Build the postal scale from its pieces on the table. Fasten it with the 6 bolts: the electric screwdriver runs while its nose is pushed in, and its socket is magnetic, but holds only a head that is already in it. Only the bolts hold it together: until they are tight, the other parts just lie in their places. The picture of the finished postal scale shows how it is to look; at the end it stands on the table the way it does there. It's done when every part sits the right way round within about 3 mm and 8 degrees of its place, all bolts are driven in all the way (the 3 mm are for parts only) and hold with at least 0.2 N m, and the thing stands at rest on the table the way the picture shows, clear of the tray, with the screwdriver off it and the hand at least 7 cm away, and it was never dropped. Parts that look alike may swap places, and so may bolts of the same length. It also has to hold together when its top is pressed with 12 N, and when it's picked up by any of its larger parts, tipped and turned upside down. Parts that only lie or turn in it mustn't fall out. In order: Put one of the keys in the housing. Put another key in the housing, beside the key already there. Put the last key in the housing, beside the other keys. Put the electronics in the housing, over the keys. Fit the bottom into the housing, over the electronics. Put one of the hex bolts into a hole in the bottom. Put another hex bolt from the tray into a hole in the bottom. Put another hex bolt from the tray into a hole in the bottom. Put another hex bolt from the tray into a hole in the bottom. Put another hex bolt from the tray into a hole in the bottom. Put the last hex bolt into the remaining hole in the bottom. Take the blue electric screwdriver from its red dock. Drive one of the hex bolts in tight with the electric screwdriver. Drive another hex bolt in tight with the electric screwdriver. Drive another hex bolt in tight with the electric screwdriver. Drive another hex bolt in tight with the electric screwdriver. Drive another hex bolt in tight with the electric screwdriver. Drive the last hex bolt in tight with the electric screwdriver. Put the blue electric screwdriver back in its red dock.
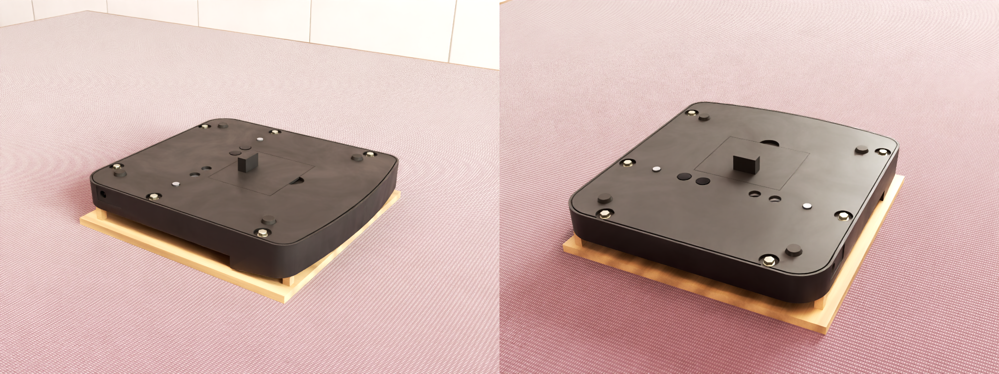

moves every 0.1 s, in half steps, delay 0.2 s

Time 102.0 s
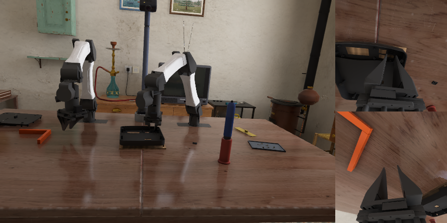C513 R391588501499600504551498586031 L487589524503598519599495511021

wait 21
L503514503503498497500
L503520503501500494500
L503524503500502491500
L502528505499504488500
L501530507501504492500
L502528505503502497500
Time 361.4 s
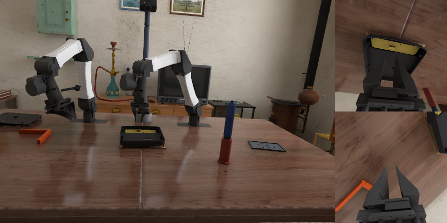C513 R391578510537593502590465474021 L471579519505600494598496520024

R331518495465466526500
R334516505468466527500
R337514513472466529500
R340510521475468531500
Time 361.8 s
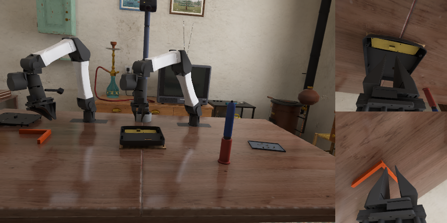C513 R368580510528595489595471488020 L471579519505600494598496520024

R338506531479468532500
R340502541483470534500
R345498549485470535500
R350496558488470536500
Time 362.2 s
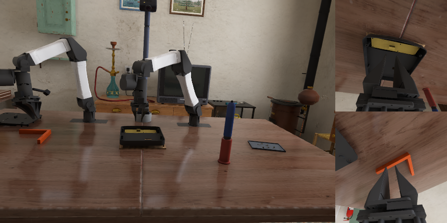C513 R347581515517597481598482499020 L471579519505600494598496520024

R356494568493470536500
R360494574495472537500
R362492579499476537500
R374496582501480533500
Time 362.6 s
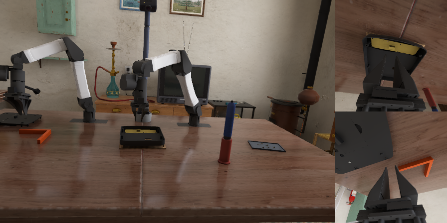C513 R328580525505597477600497508020 L471579519505600494598496520024

R395508578503486528500
R423522566505490519500
R449532552
R471540535505494504500
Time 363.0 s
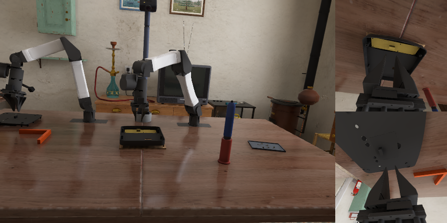C513 R313580538493597477599510512020 L471579519505600494598496520024

R491544525
R500540515506496496500
hold
hold
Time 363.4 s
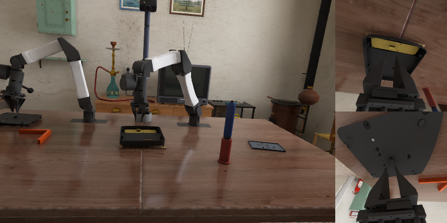C513 R311584542492597478598511514020 L471579519505600494598496520024

hold
hold
hold
hold
hold
